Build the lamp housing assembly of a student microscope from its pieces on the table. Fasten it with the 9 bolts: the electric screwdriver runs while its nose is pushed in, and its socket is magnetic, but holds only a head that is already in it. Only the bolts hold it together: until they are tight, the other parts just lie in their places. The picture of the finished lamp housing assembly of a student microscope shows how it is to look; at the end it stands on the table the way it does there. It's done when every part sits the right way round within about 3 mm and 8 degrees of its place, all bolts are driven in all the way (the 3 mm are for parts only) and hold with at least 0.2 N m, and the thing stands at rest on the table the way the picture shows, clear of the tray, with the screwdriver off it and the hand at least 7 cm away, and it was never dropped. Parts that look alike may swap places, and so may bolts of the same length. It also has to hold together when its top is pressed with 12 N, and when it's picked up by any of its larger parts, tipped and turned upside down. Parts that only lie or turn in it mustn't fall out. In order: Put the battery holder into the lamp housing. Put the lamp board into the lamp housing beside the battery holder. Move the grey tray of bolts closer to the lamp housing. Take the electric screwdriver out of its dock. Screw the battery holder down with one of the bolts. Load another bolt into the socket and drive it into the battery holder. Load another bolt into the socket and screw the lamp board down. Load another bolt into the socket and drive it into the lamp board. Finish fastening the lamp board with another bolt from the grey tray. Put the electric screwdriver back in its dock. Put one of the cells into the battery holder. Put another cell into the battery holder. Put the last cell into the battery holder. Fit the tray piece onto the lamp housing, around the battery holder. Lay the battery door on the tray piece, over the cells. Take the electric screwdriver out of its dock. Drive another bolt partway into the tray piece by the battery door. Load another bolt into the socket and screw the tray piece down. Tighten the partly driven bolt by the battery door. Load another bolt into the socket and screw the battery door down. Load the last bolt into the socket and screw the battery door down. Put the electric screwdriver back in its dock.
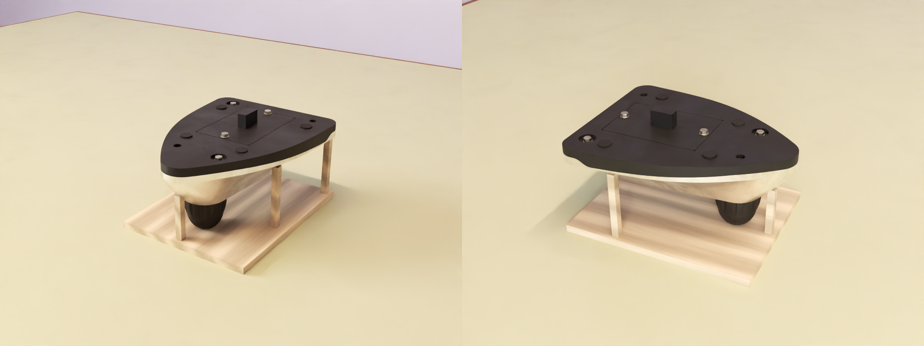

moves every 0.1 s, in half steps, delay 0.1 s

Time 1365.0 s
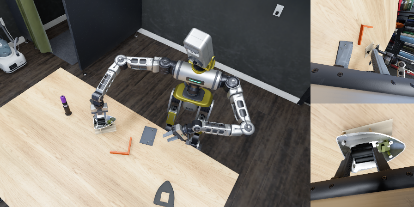C550 R416843499497600496597504523048e452764560 L528818445419559495441420508045e644784443

hold
R500504500
R500504502500500496500
R500504500500500494500
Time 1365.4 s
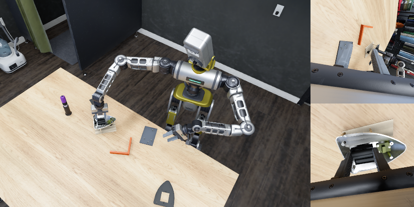C550 R416844499497600496597504523048e452764560 L528818445419559495441420508045e644784443

R500504498
R500504500
R500504500
R500504500
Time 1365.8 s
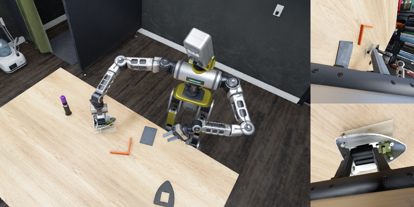C550 R416845499499600496597502523048e452765559 L528818445419559495441420508045e644784443

hold
hold
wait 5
R500502500500500500507
hold
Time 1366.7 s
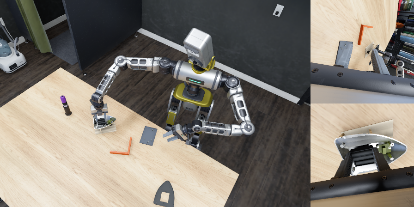C550 R416846499499600495597502523048e452765559 L528818445419559495441420508045e644784443

hold
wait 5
R500498500
hold
R500496500500500500497
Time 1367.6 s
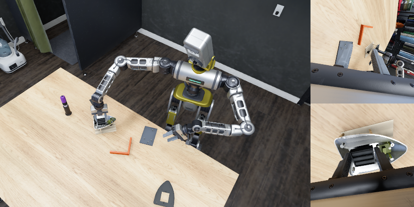C550 R416846499499600496597502523055e452765559 L528818445419559495441420508045e644784443

R500492500502500500500
R500492500504500500497
R500498498504500500500
R498504500504500500497
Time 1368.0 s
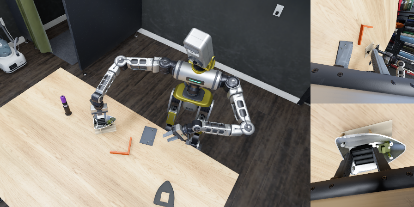C550 R416845499499600497597501523049e452765558 L528818445419559495441420508045e644784443

R498508500
R500510500502500500497
R500508500
hold
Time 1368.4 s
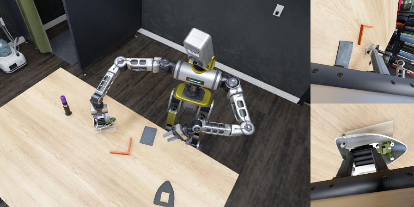C550 R416846499500600499597501523043e452765557 L528818445419559495441420508045e644784443

hold
R500504500
hold
R500504500500500500503
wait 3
R500504500500500500503
R500504500500500500503
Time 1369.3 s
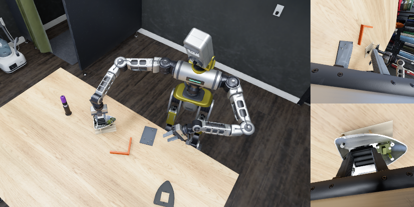C550 R416846499500600499597500523043e451765556 L528818445419559495441420508045e644784443

R500504502500498500497
hold
hold
hold
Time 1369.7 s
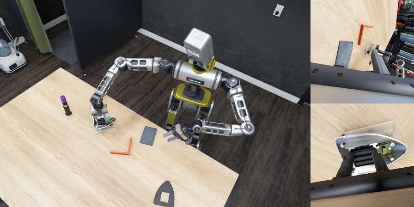C550 R416846499500600499597500524043e452765556 L528818445419559495441420508045e644784443

hold
hold
R500504502500500500503
R500504502500500500503
R500504502500500500497
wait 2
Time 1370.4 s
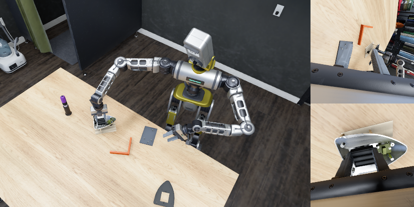C550 R416846499500600499597500524046e451765556 L528818445419559495441420508045e644784443

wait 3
R500504500500500500503
R500504500500500500503
R500504502500500500497
hold
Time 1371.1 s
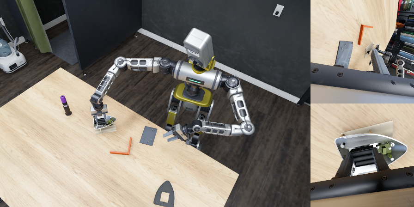C550 R416846499500600499597500524046e451765556 L528818445419559495441420508045e644784443

hold
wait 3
R502504502500500500503
R502504502500500500503
R502506502502500500497
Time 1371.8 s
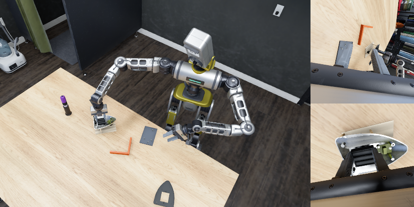C550 R416846499500600499597500524046e452765557 L528818445419559495441420508045e644784443

hold
R500504500500500500496
hold
hold
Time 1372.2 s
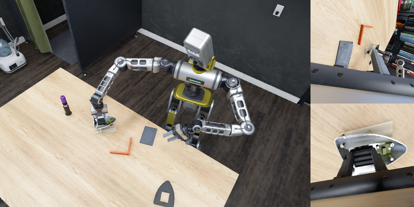C550 R416846499500600499597500524041e452765556 L528818445419559495441420508045e644784443

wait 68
L504502500502500500500
R500500500 L514502495508494498500
R500494500 L530506491516486495500
R498486500 L553510486528478493500
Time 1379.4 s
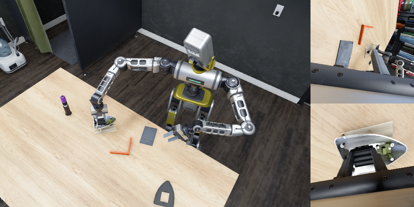C550 R416846499500600499597500524041e452765557 L530819445420560495440420505045e646783443

R500476500 L575514481540468492500
R508470498500498500500 L591518476548460490500
R520466495500492500500 L599520472552456488500
R538462492500486500500 L603520470551454486500
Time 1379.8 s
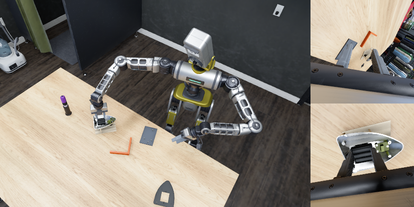C550 R416841499500600499597500524041e452764558 L545822441425566494439427469045e658783447

R556460490500480500500 L603520472549452486500
R572458487500474500500 L603522472547450486500
R581456485500468500500 L603522472546448488500
R587456484500466500500 L603522472543446486500
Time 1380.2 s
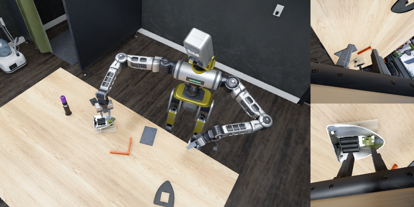C550 R428832497500600499592501539041e452762564 L568826435434575495453454424045e674778455

R587456482500468500500 L603520472541446486500
R587456482502468498500 L603520472541444486500
R589454482502466498500 L603522472539444486500
R589454482500466498500 L601522470537442486500
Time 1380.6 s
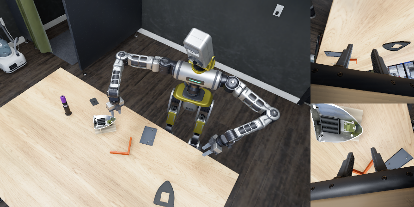C550 R448822493499600499579501561041e453761565 L591831429444582495489487402045e685773464

R587456482500468498500 L603520472535442487500
R585456482502468500500e495488468 L605520472533440487500
R581456485500468500500 L605520472531438485500
R574462487500470498500 L603520474529438485500
